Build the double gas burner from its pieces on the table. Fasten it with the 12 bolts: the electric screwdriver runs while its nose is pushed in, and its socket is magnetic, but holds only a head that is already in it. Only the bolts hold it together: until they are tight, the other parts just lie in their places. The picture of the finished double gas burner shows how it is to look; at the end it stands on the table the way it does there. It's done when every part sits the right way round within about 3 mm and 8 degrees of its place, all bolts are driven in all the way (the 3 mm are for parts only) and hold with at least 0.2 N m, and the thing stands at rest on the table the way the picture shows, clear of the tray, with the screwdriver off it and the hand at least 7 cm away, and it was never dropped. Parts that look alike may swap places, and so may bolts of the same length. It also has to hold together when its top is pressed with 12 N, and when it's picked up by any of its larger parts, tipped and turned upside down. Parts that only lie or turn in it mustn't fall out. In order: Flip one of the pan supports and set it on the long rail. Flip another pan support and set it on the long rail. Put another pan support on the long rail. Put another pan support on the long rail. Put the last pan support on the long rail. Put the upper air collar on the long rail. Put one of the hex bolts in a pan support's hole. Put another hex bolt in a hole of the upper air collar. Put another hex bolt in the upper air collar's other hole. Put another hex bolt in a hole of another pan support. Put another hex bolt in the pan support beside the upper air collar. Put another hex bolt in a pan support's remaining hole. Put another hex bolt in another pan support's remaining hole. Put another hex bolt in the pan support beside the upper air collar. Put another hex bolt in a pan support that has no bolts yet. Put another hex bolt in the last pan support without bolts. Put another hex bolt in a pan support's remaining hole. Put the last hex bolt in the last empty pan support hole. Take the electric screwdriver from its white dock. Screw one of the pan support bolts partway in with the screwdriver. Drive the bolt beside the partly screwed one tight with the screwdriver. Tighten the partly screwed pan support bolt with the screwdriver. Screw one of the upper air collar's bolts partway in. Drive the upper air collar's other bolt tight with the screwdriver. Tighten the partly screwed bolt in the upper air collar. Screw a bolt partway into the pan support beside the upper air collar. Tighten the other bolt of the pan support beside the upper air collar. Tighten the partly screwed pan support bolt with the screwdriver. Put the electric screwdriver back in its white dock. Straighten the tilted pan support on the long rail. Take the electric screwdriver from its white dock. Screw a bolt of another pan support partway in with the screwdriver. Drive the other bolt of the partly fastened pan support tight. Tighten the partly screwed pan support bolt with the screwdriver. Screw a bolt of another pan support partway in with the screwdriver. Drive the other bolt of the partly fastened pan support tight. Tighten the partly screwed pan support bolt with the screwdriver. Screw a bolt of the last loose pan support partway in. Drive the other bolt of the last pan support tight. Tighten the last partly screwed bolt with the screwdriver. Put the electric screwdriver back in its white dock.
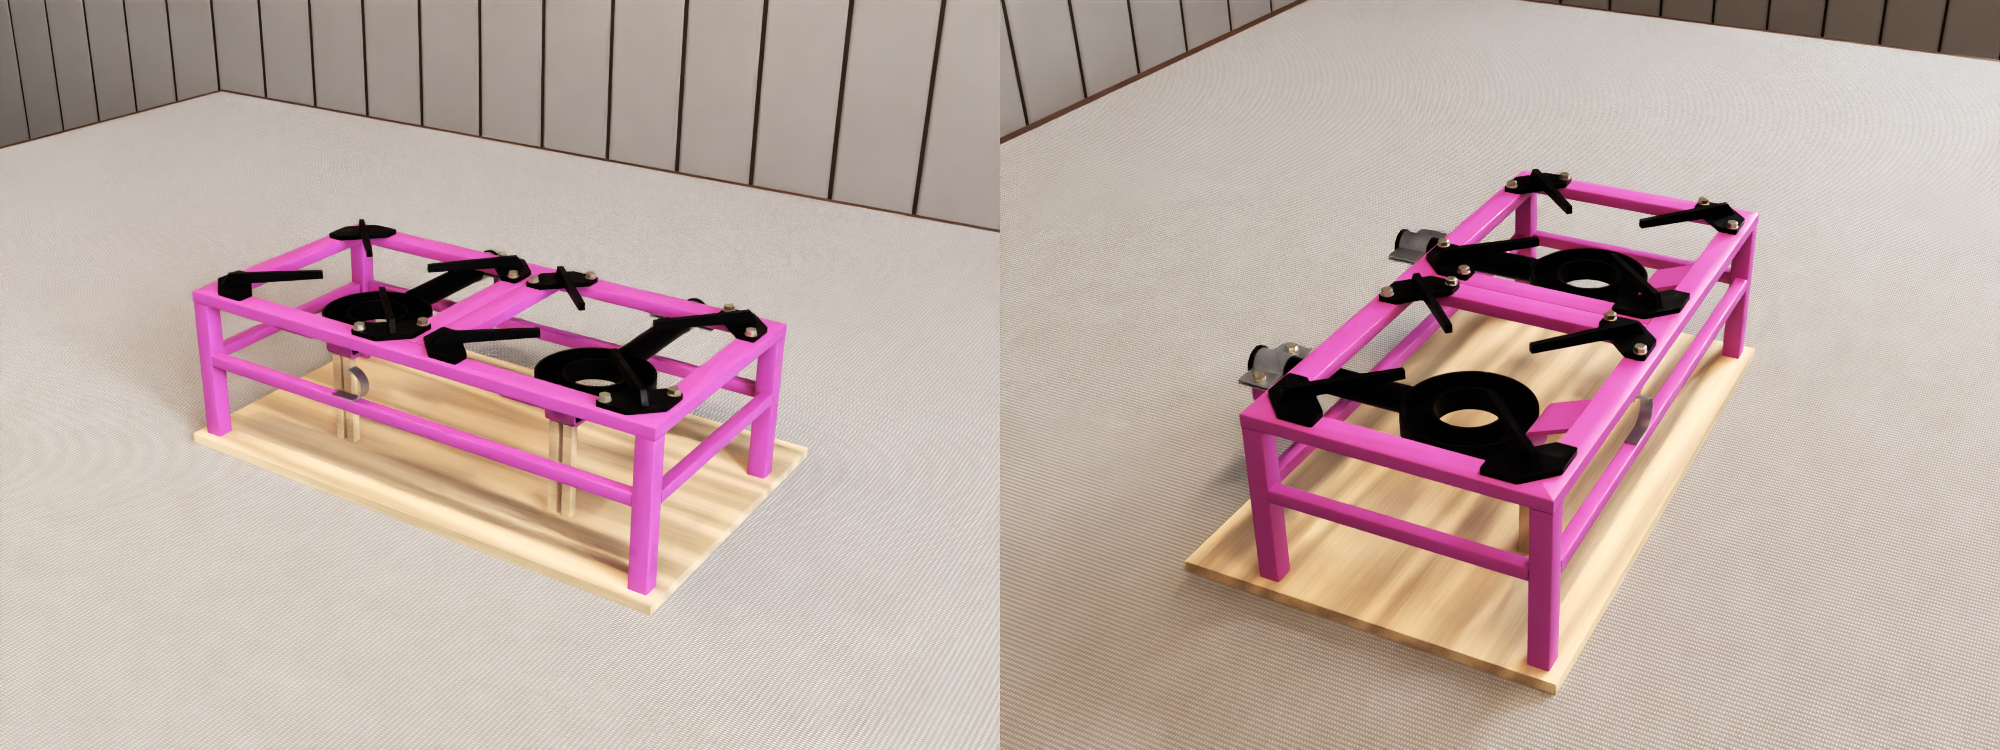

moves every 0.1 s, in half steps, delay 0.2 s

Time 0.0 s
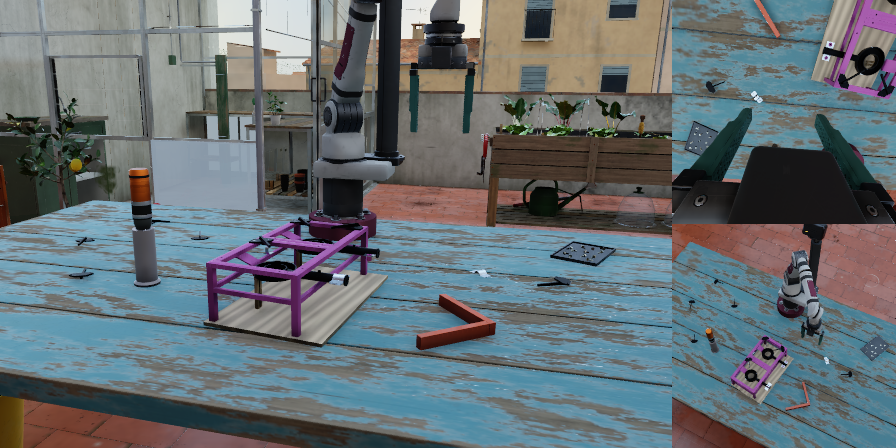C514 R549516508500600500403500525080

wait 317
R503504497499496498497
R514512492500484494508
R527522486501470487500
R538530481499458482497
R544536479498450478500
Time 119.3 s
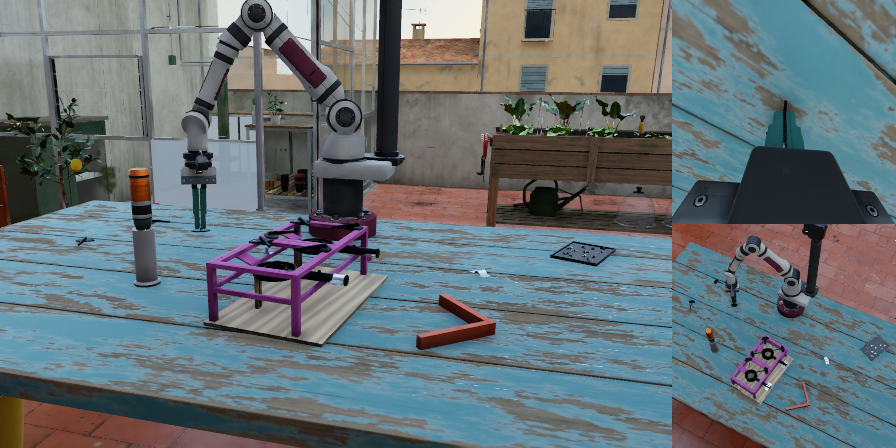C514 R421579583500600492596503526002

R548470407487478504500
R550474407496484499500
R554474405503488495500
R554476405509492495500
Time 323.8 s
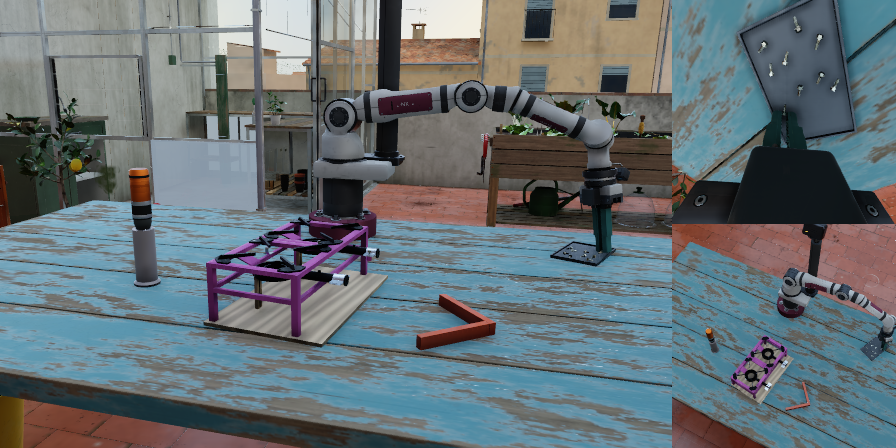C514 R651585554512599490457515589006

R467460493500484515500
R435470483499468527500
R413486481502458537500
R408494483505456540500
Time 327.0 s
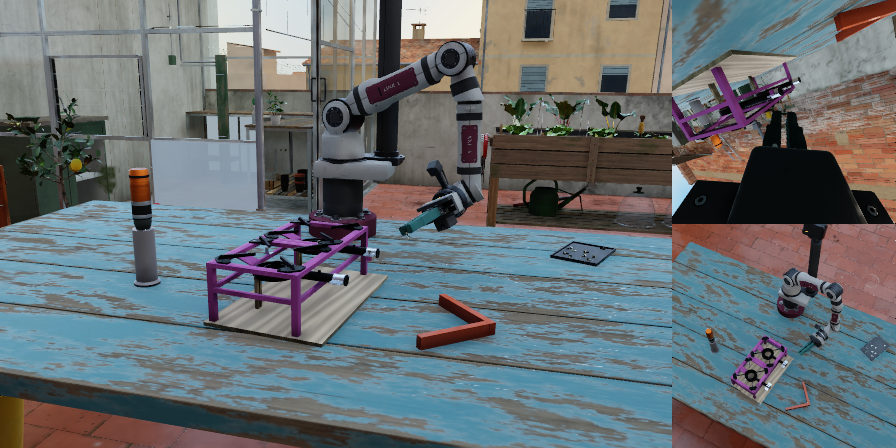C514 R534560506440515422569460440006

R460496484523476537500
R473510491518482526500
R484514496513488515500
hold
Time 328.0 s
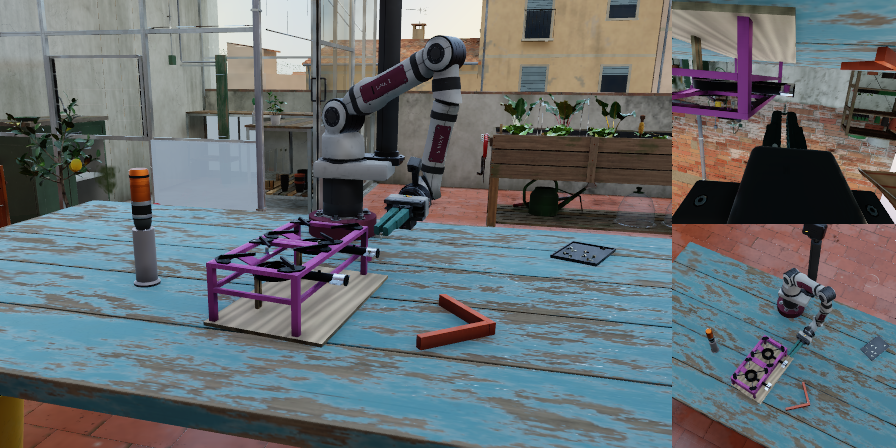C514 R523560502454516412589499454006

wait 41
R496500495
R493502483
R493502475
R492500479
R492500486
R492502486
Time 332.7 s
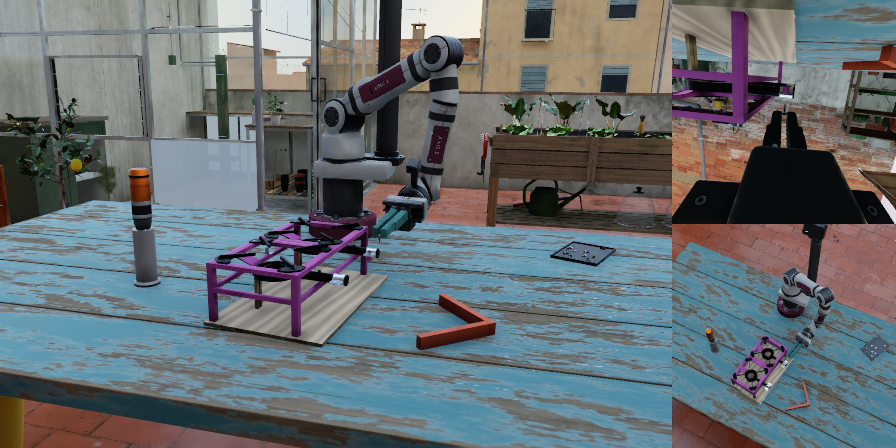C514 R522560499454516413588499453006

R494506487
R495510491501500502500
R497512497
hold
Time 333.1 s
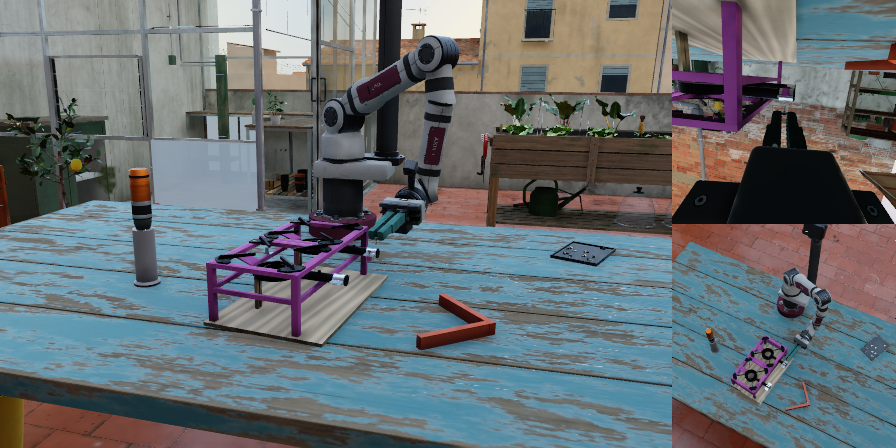C514 R520561495454516412589499454006

hold
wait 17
R500502500
R500506500
R502508499
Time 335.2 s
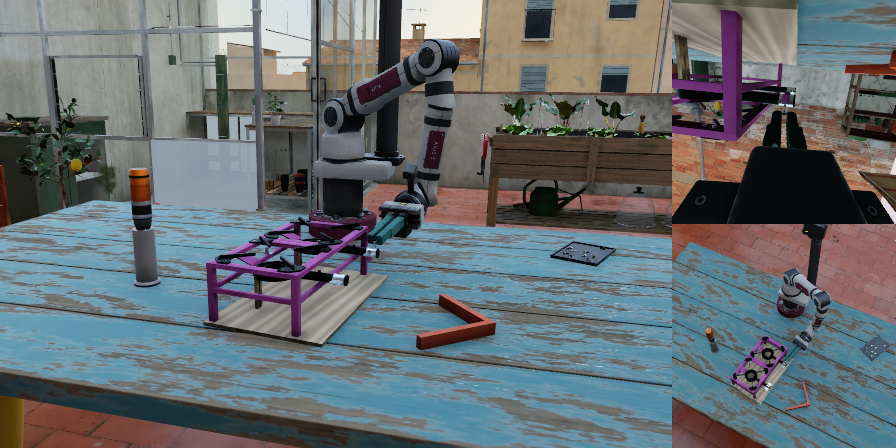C514 R520562495454516413589500454006

hold
hold
hold
hold
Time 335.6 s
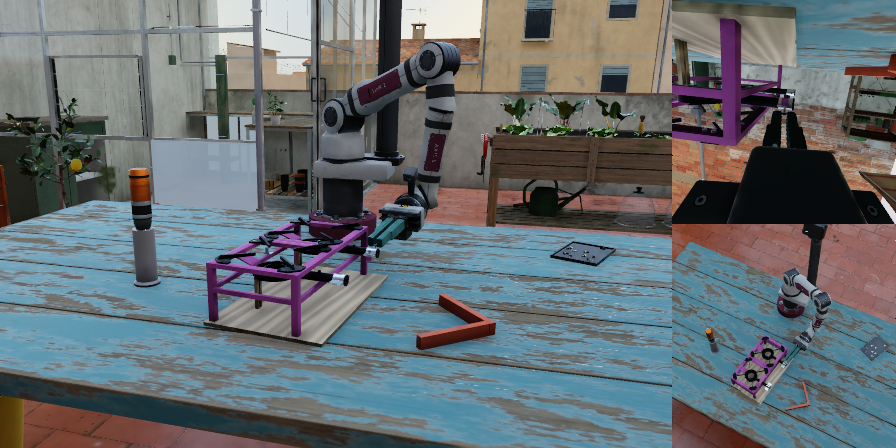C514 R520564495454516413588500453006

hold
hold
hold
hold
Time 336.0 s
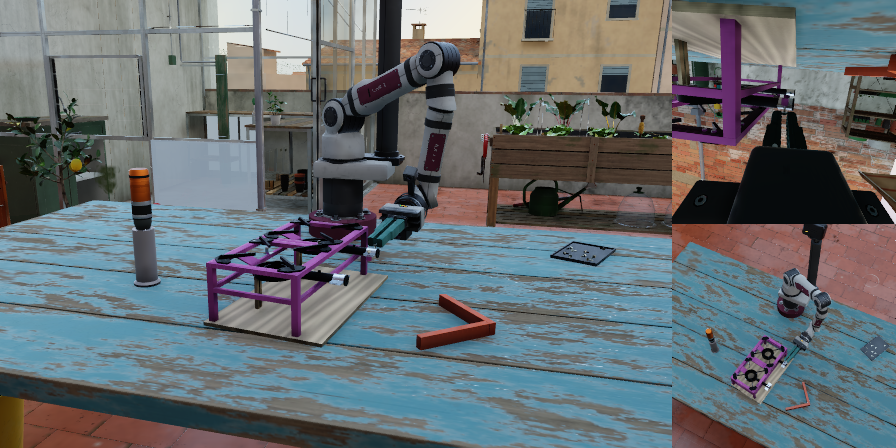C514 R520564495454516413589500454006

hold
hold
hold
hold
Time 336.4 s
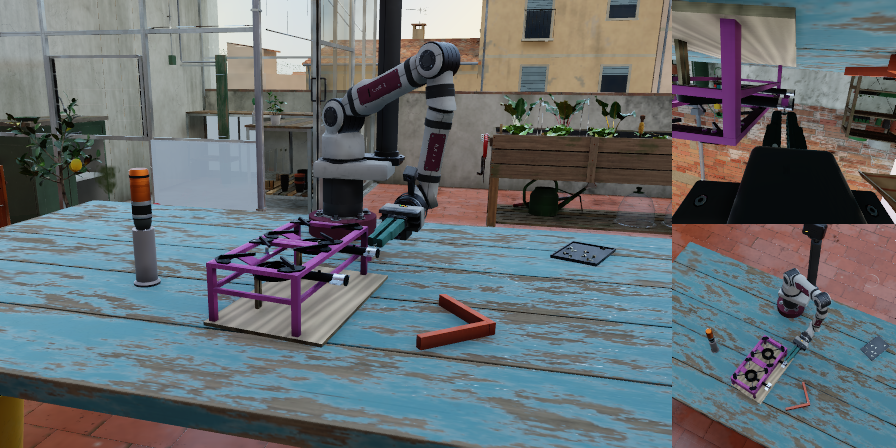C514 R520564495454516413589500454006

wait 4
R498502501
R498506501
R500506500
R500504500
hold
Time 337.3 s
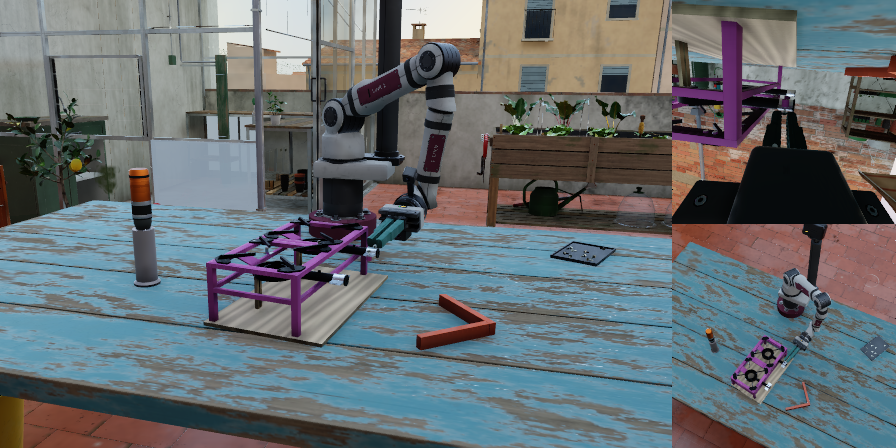C514 R520564495454516413589500454006

hold
hold
R500502500502500499515
R500502500502500499505
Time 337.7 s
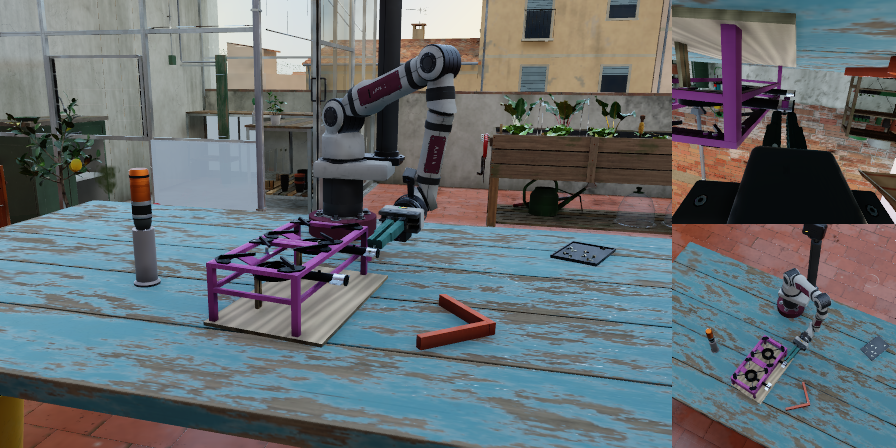C514 R520564495454515412589500454006

hold
R500502500500500500500
hold
hold
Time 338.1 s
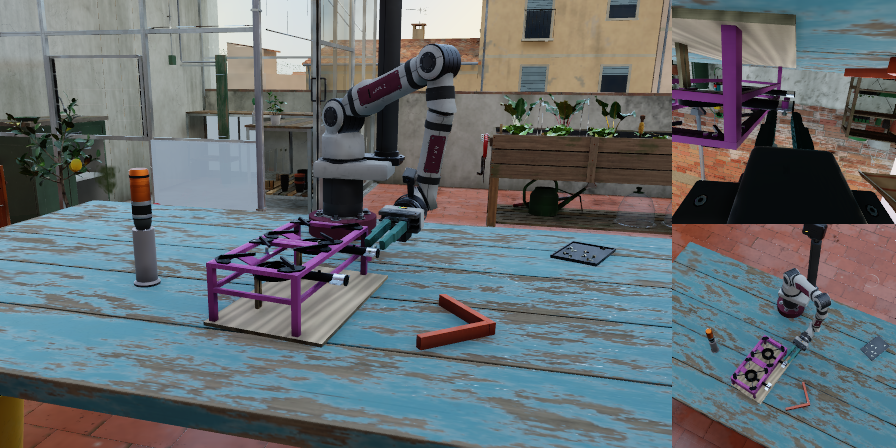C514 R520565495454516413589500454011

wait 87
R500498500
R502490499
R506472500502498499500
R525466507506494500503
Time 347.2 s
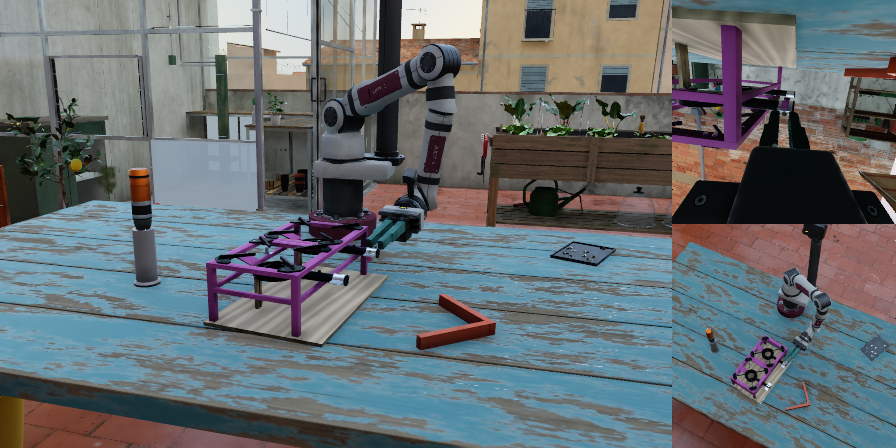C514 R520564495454516412589500454011

R558482521517486501500
R583500535526482503500
R591512542530480504500
R594518546532480501500
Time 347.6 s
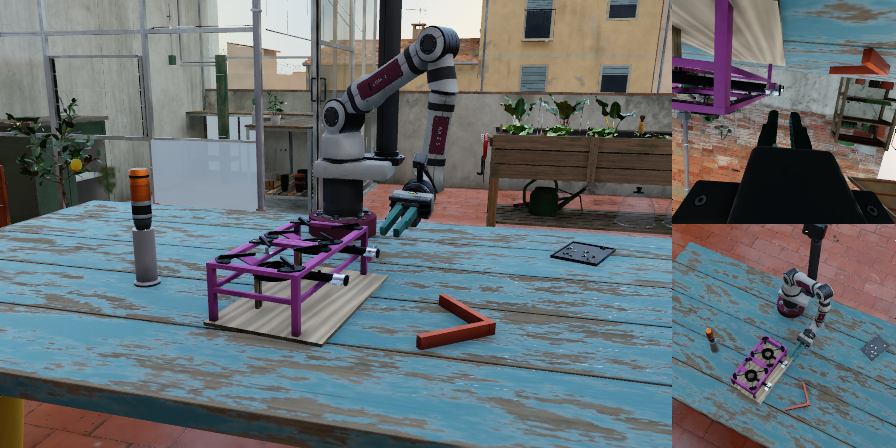C514 R529559498461524411592504460014

R597518547531484499500
R599514549533486499500
R601512546534486496500
R599508542532488495500
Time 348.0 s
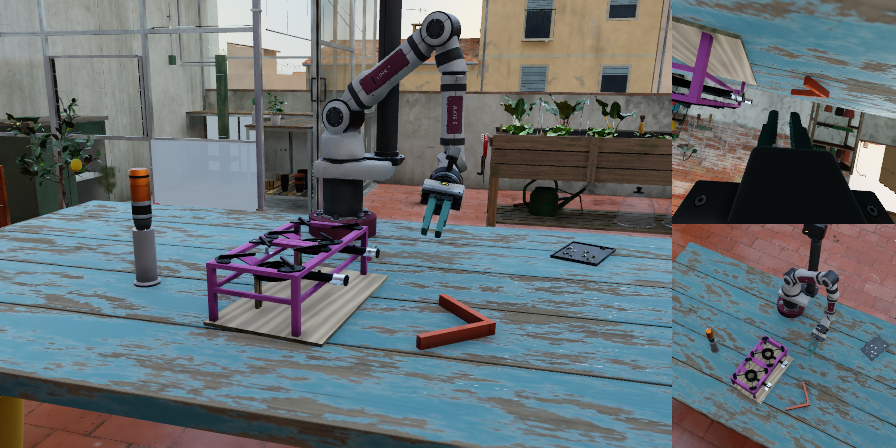C514 R550563508472543414596513475014

R602502544530490496500
R603502546530488496500
R602508544530488496500
R599512542528488496500
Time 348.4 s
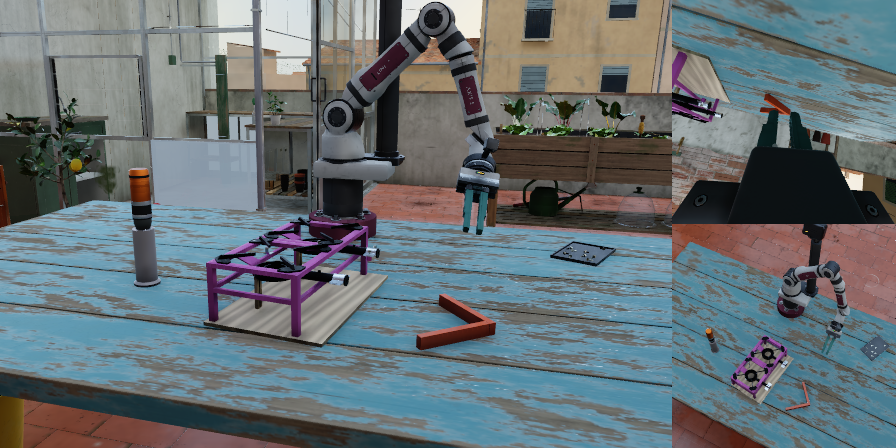C514 R572564518479562424598515486014

R598516545528488496500
R594518546528488496500
R592522546528486496500
R590524551530486496500
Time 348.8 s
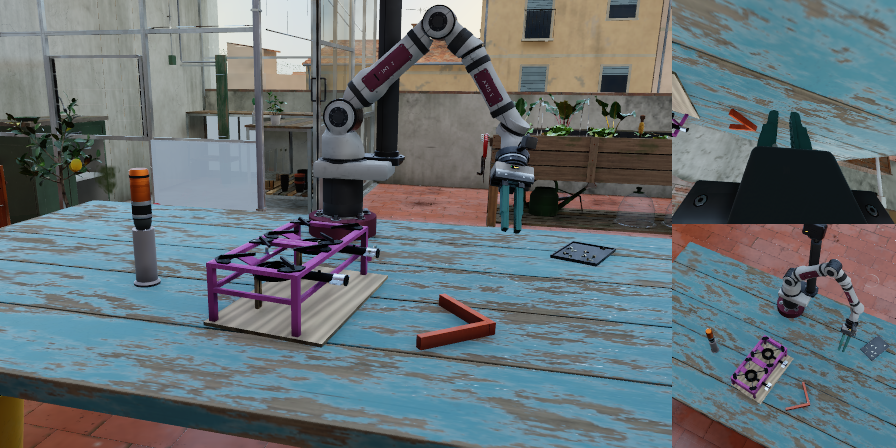C514 R593566528487577437599515497014

R588526552529488494500
R590526553529488492500
R590524553531488491500
R592520551533488491500
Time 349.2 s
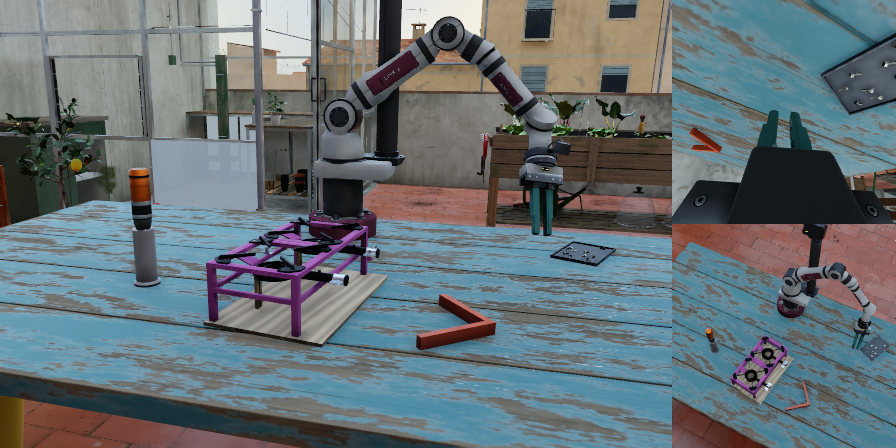C514 R612571539494588454599512509014

R593520550534490486500
R596516552535490484500
R593510557534488482500
R584506555530488483500
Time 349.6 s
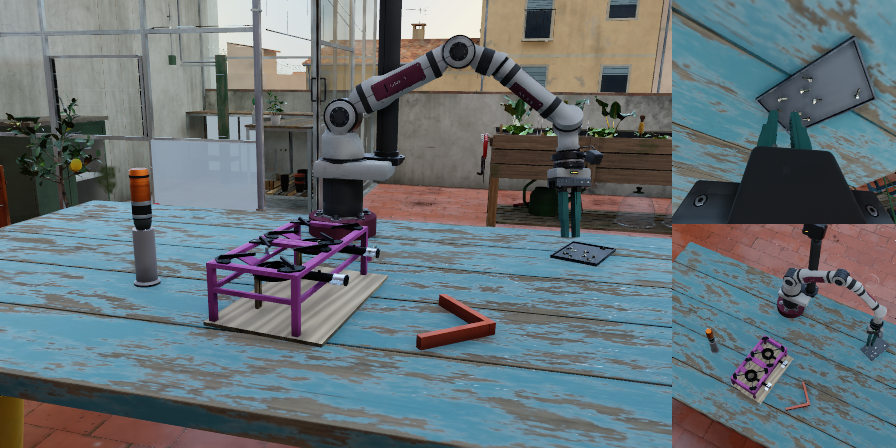C514 R633576551503597475598501518014

R561508539523490485500
R536508523515494487500
R517506510
R504502501503498497500
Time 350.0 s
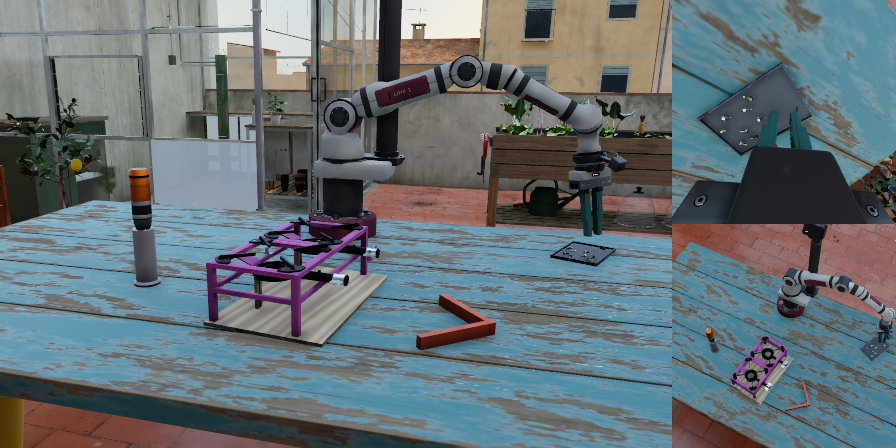C514 R648577561514599494596488525014

hold
hold
hold
hold
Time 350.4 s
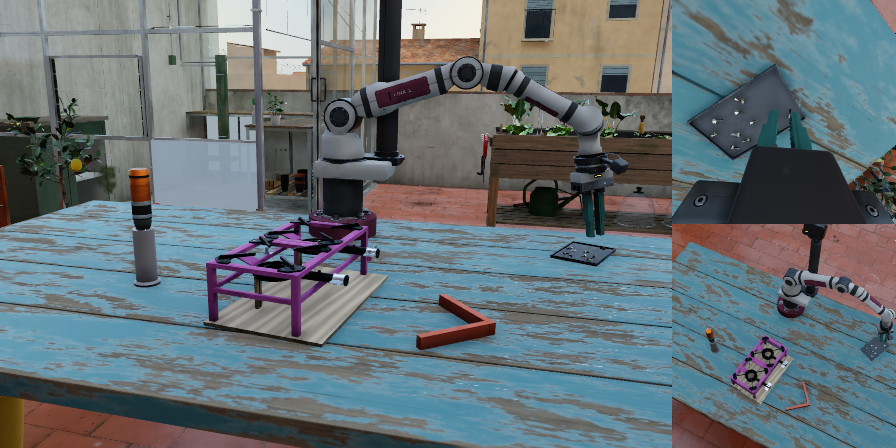C514 R649577561516599497596485526014

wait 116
R505506496500504500500
R512512490500506500500
R513516488500506500500
R513514488500506500500
R512512490
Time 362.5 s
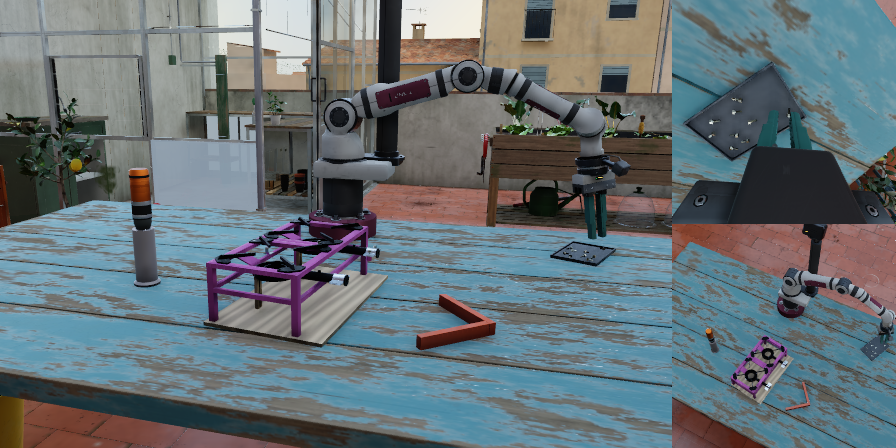C514 R650579560516599497596485523014

R510512493499502498500
R507514496499502498500
R503516497
R502512499
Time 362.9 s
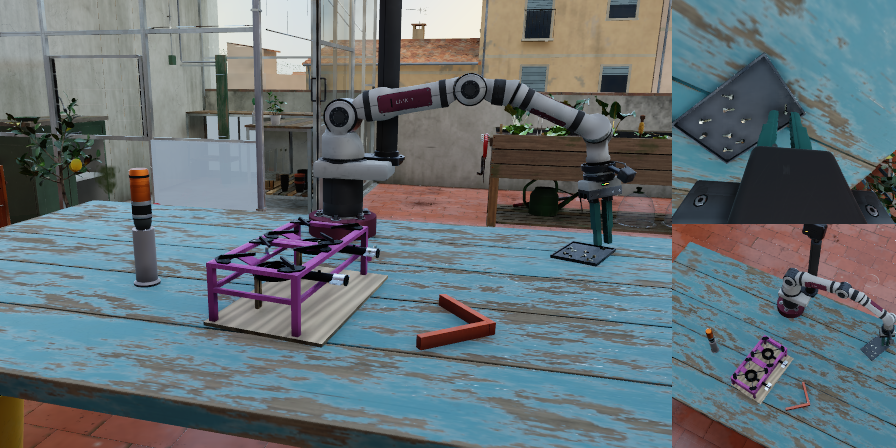C514 R653582558516599496597485520014

hold
R500500500
hold
hold
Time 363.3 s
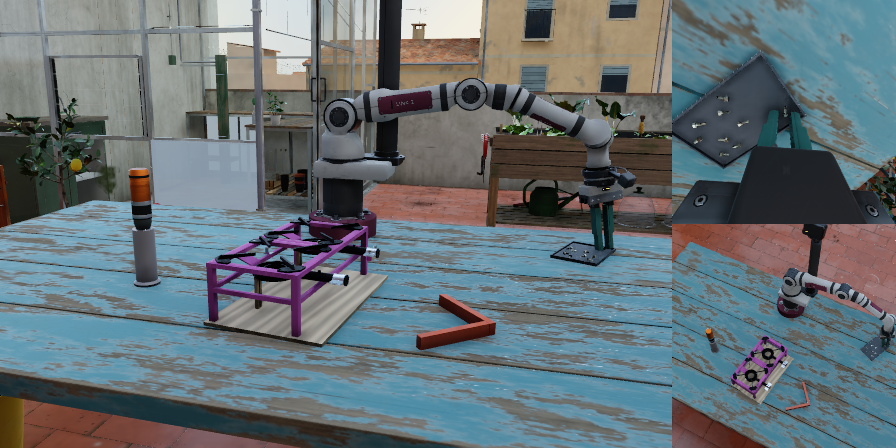C514 R653584558516599496597485520014

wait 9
R502502499
hold
R501500498
hold
hold
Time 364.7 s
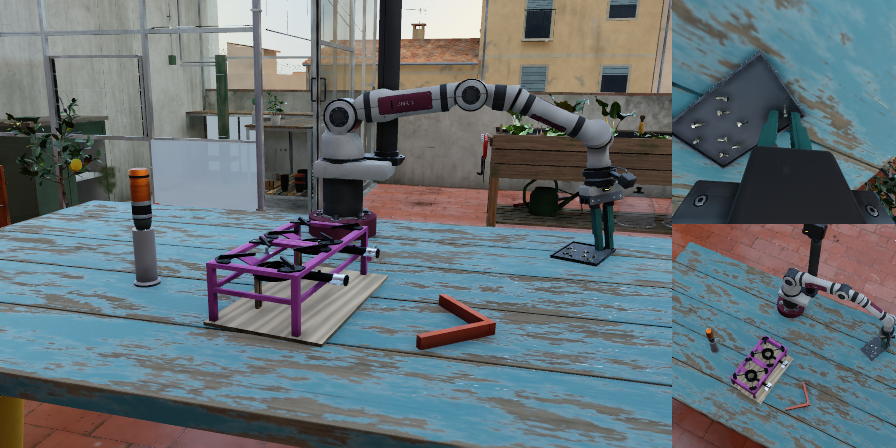C514 R653584558516599496597485520014

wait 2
R501502502
R501504502500500500486
hold
R501502502
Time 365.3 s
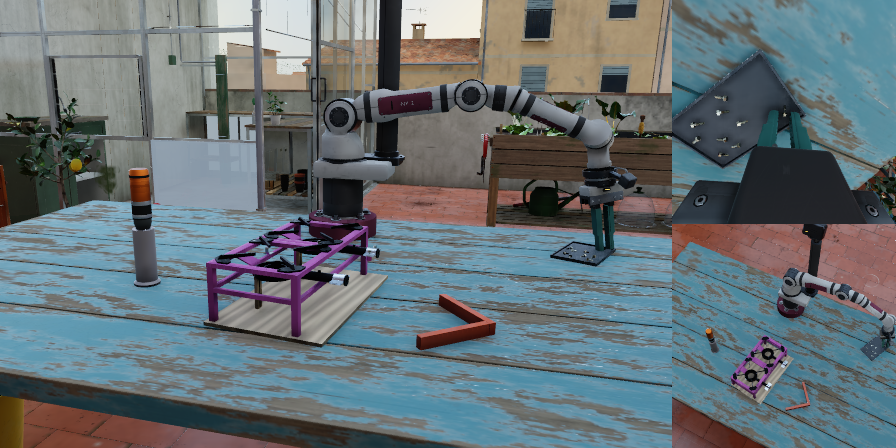C514 R654584558516599496597485520014

hold
hold
hold
hold
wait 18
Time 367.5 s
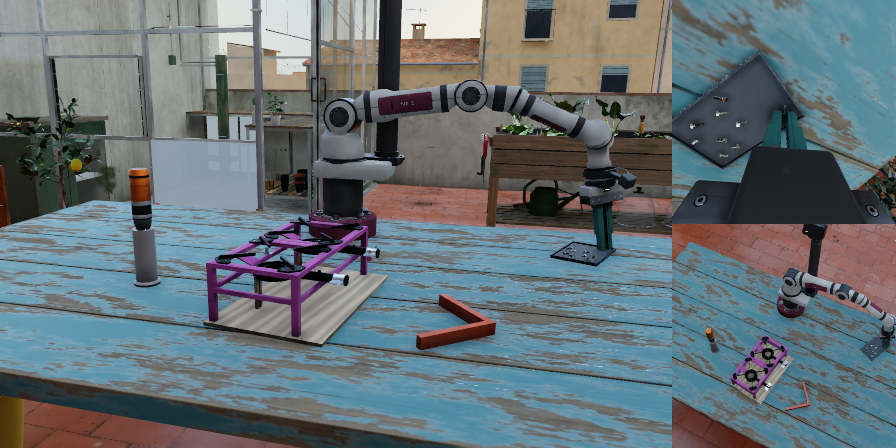C514 R654584558517599496597485520006

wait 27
R497490497
R492470494499502502500
R475460478496508509500
R447468455493514519500
R430480437490520522500
R419492429488522524500
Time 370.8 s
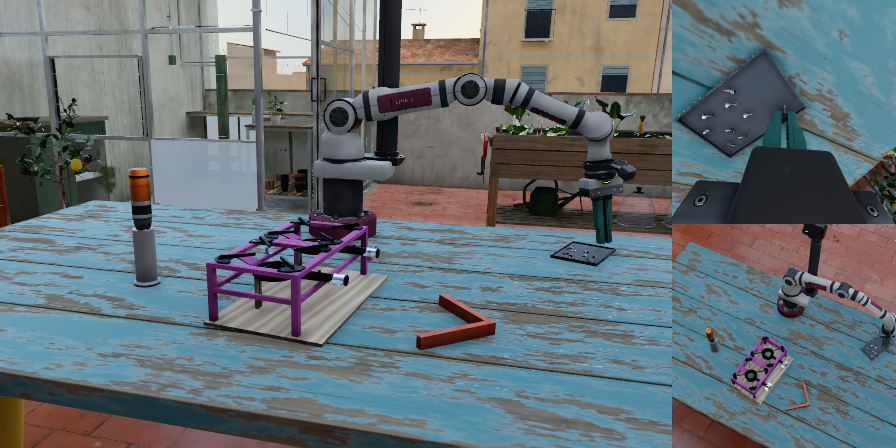C514 R652580557515599495597486518006

R415498429487522527500
R416498431484522525500
R416498431484524523500
R416500431484524523500
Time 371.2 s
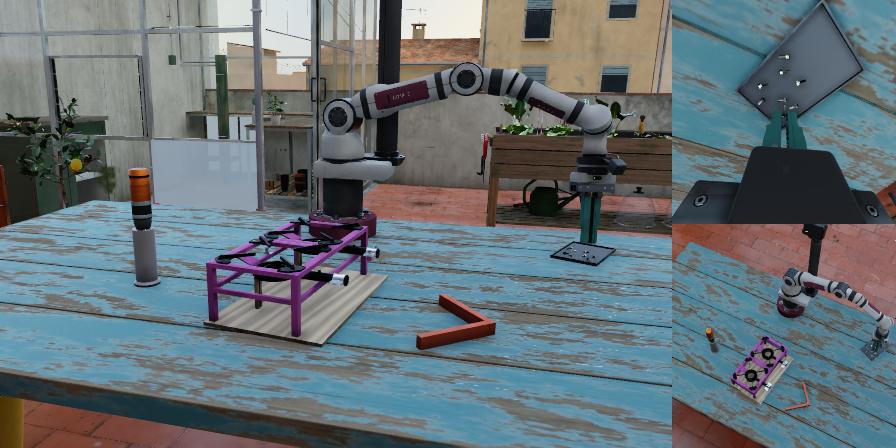C514 R635577541496599486600504503006

R413498429482522524500
R409494428479522523500
R412488432479522521500
R417484434476522519500
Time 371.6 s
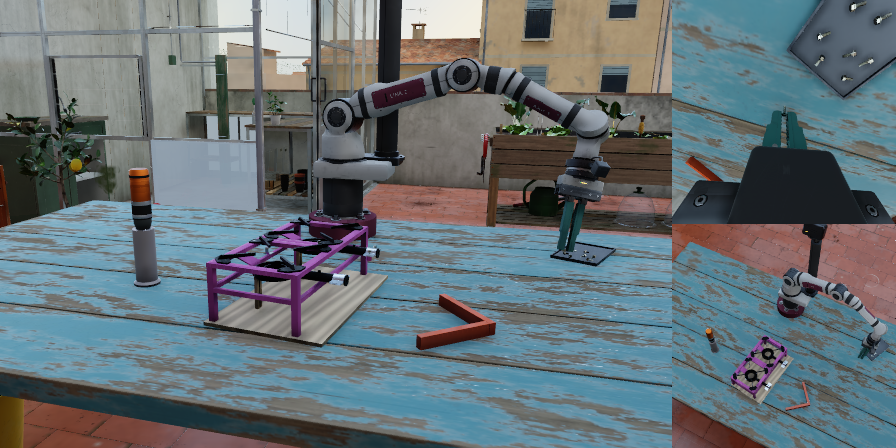C514 R617576526477595477597519484006

R419484436476522519500
R420488438476520519500
R416488439476520519500
R412484440476520519500
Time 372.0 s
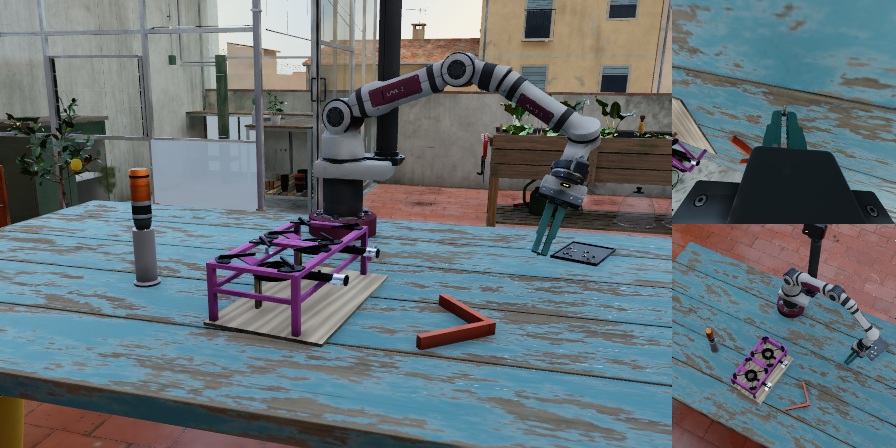C514 R598573512461586468590528465006

R412480440476518517500
R412482440474518518500
R414484439474518518500
R415484441474516520500
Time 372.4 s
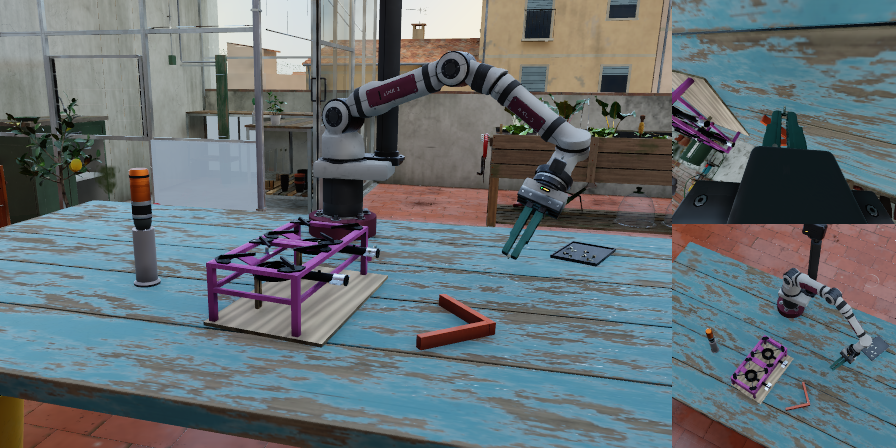C514 R580570499445574461580531448006

R411484444474516520500
R407484445474514518500
R406486448474512518500
R405488450476512517500
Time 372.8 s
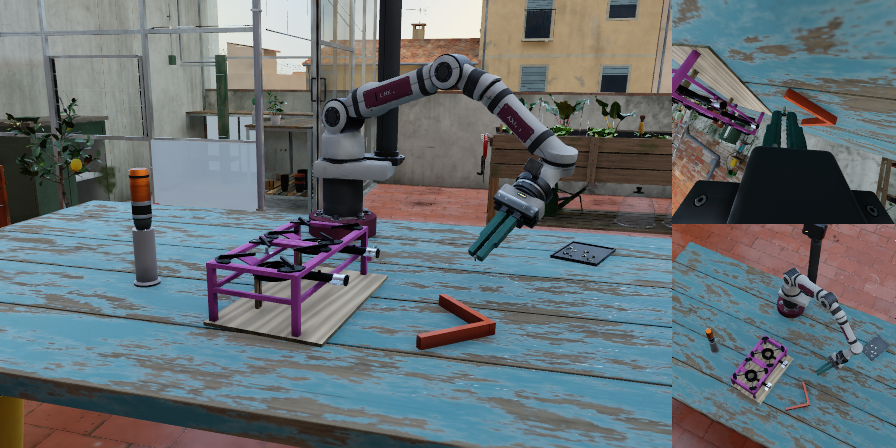C514 R561567486431559457568530433006

R405486450475512515500
R405484450475510515500
R408482449475508513500
R412480446474508512500
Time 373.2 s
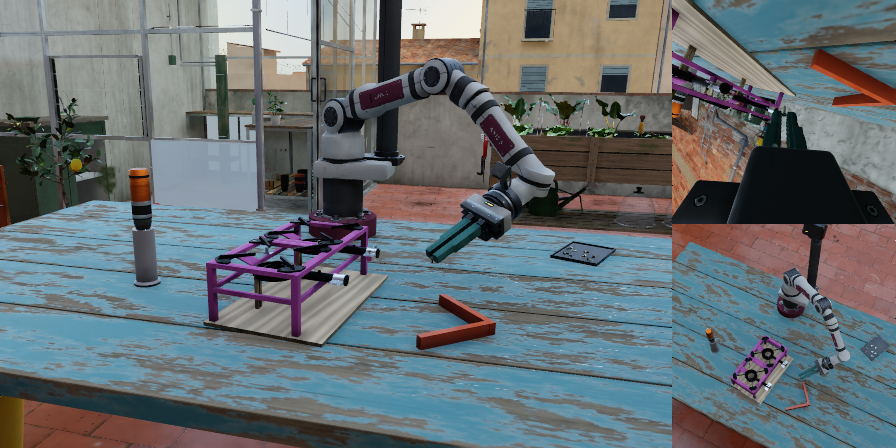C514 R540564475421542455558524422006

R414476446474508510500
R412472448473508508500
R411468451475506507500
R412470454475506507500
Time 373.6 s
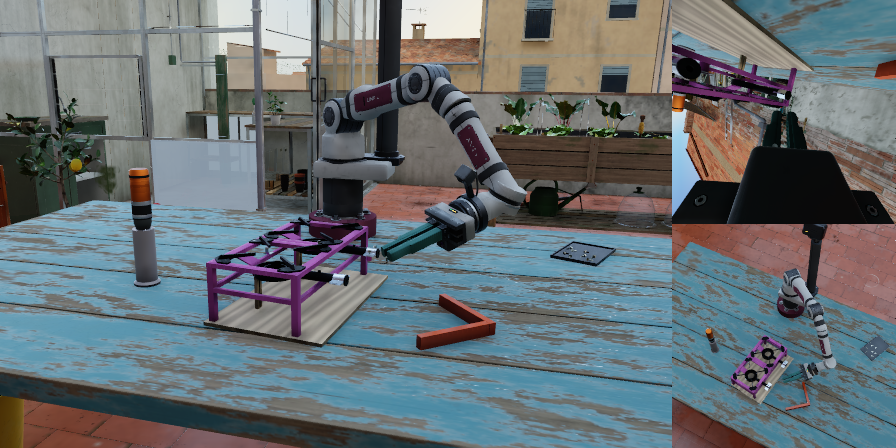C514 R523560465416528454551515415006

R422478462479504506500
R440490473485502504500
R465498485490502503500
R486500494
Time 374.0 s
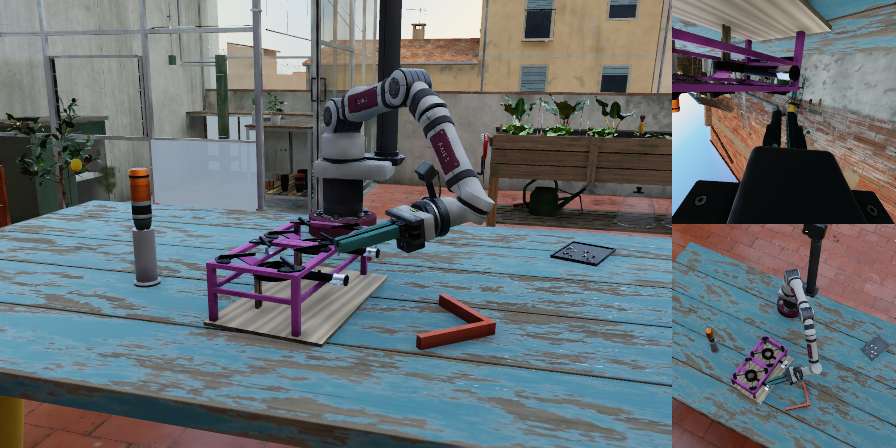C514 R502553454412515455545501411006

hold
hold
hold
hold
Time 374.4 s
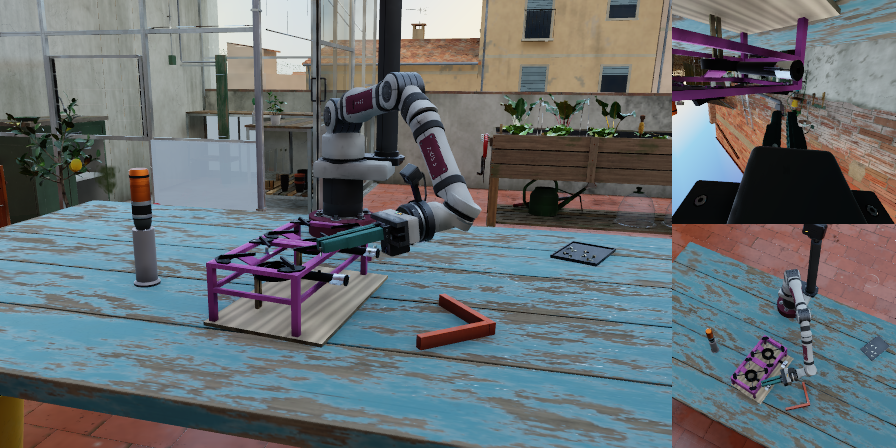C514 R497553452411512455545497411006

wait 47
R491500496
R480500489
R478500488
R481502493
R484504496
R486506496
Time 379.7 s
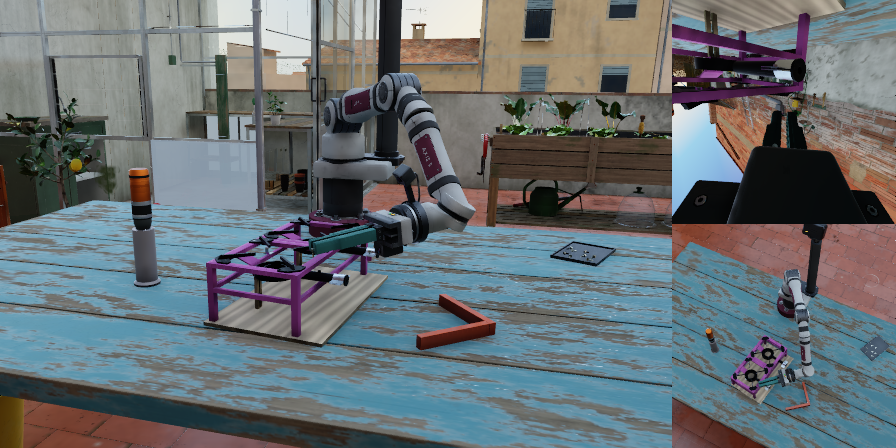C514 R494553450411512456545497410006

R490510495
R495514497
R498510499
hold
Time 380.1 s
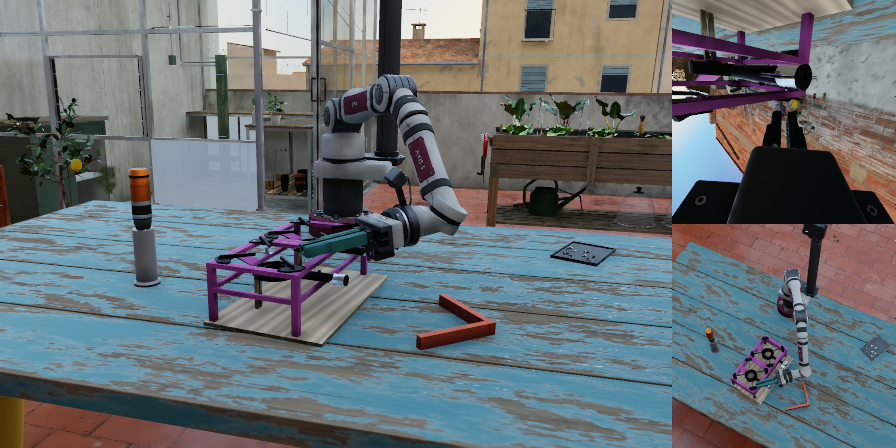C514 R491555449411512455545498411006

hold
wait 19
R502500499
R504500499
hold
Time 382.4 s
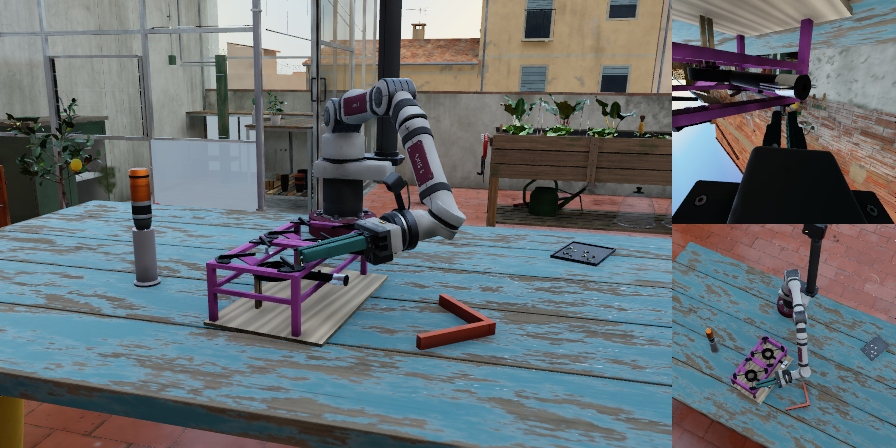C514 R490556449411512455545497411006

hold
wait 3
R498500499
hold
R498500499
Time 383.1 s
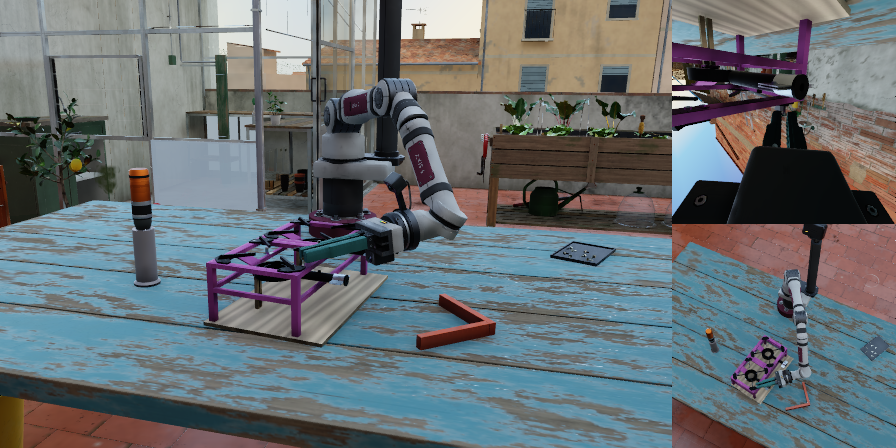C514 R491556449411512455545497411006

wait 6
R502498501
hold
R500500500
hold
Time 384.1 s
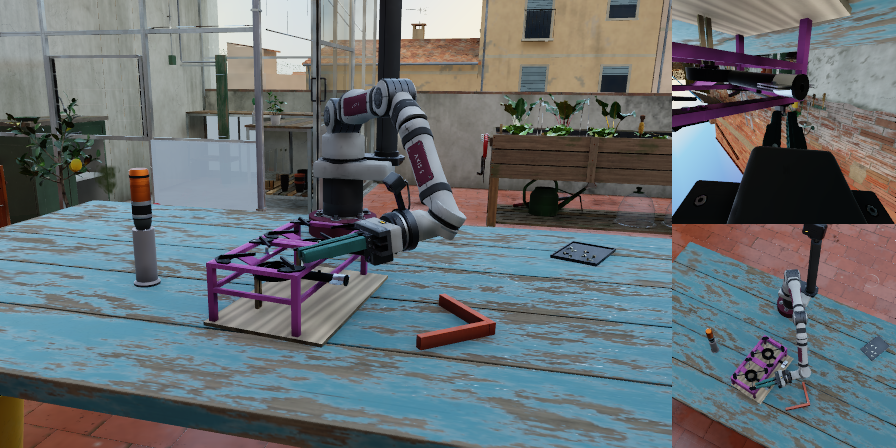C514 R491556449411512455545497411006

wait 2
R500504500
R500508500
R500506500
R500502500
